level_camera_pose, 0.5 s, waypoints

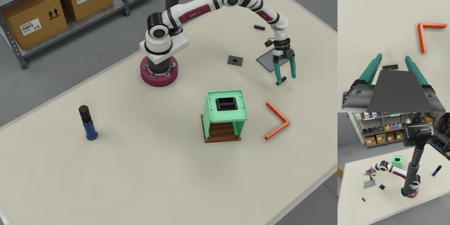R 518 1319 1028, 25 80 -55, -88 -6 -48, 68. Camera 2135, 0 84 54, 100 0 0
R630830507525580445412494452068

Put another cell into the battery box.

R626834515528590467423500436068
